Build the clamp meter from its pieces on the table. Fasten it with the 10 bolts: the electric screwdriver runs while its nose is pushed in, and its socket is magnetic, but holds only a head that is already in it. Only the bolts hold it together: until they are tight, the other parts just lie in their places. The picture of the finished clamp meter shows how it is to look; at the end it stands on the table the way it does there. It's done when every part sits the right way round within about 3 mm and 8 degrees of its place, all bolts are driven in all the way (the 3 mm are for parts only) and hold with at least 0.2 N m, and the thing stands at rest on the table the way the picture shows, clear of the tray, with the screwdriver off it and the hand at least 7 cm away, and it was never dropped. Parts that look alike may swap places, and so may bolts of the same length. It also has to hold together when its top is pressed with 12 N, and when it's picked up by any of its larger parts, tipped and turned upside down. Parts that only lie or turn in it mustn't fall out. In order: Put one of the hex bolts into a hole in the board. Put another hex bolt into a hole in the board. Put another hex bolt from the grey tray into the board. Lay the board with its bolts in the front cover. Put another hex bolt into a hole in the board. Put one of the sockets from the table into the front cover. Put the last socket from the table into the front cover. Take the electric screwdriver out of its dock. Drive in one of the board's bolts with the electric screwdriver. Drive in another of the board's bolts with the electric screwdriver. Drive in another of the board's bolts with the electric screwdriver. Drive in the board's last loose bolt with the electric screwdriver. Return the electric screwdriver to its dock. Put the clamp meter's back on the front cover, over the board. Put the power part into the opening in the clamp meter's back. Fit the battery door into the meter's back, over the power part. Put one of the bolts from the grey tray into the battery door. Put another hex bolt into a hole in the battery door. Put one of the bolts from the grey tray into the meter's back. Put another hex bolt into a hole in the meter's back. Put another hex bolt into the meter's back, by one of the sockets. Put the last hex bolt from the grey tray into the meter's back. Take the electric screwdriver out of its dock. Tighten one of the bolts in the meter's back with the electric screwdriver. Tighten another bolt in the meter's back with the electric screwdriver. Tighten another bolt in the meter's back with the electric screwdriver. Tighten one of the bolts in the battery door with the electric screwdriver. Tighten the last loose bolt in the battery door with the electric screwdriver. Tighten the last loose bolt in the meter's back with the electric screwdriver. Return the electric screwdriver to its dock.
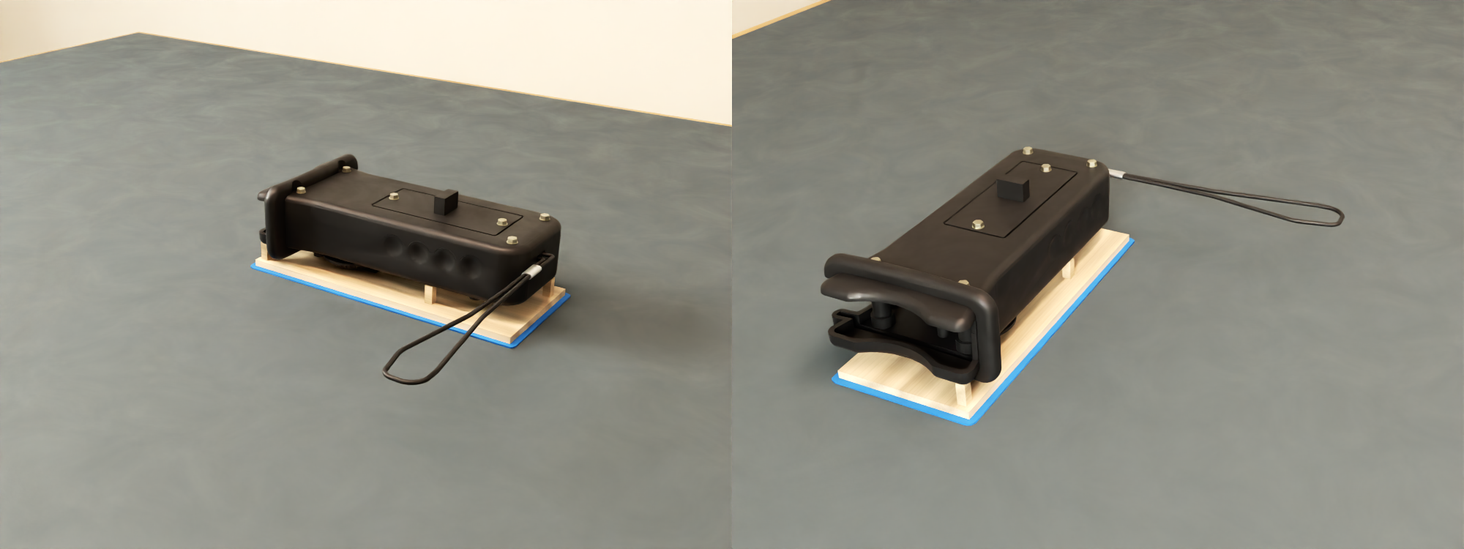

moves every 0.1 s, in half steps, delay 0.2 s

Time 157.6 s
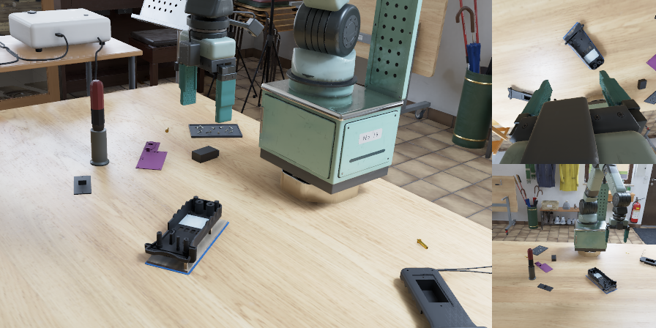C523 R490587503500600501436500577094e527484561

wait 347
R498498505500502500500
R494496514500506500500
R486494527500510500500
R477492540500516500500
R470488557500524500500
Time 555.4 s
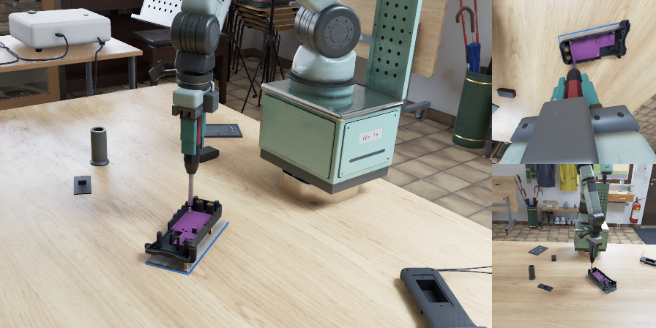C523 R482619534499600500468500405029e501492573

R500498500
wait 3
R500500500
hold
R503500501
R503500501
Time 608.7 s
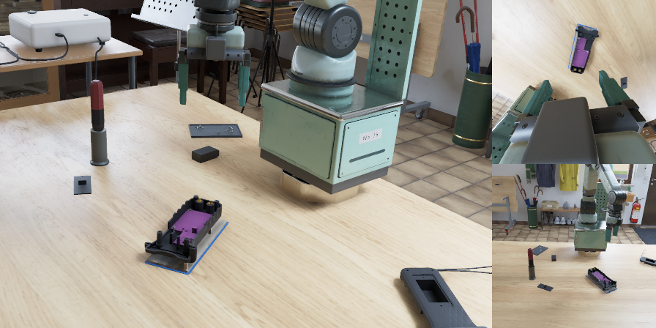C523 R497586508499600501400499490092e524482570

R594500441
R596500445
R597502449
R599506452
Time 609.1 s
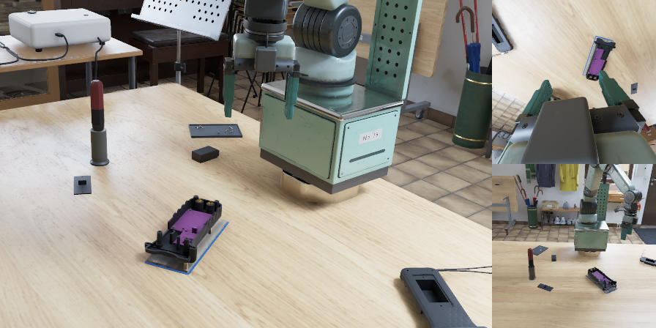C523 R520586494499600501400499490092e528483562

R597512458
R597520462
R596530465e519524451
R593540468
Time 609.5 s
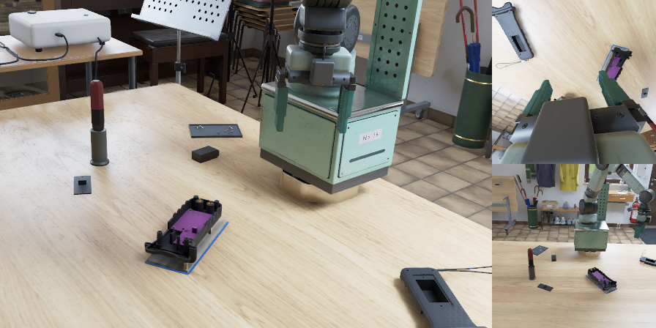C523 R539587485499600501401499490092e533487553

R586552472
R578566473
R572578479
R571584481
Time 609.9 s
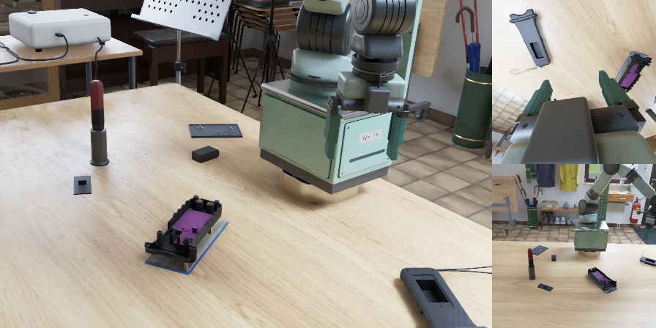C523 R559597478499600501401499490092e538494540

R572588483
R566586484
R562586486
R564588489
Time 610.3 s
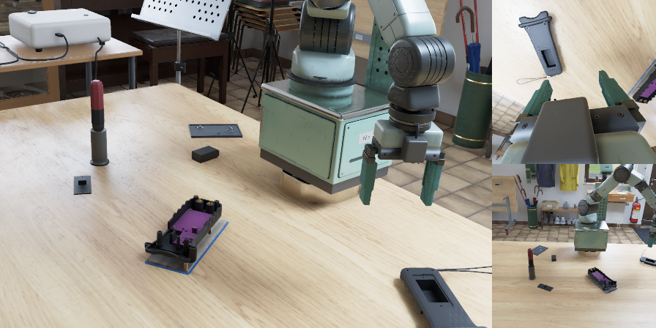C523 R574616474499600501401499490092e547505527

R563588492
R555584494
R547578495
R534564497
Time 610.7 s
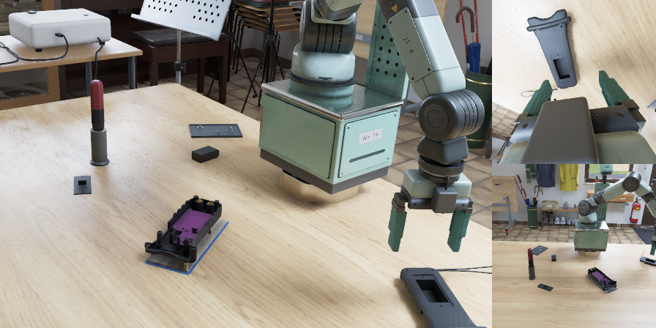C523 R588635472499600501401499490092e558519517

R524548499
R513530498
R504518498
R502508499
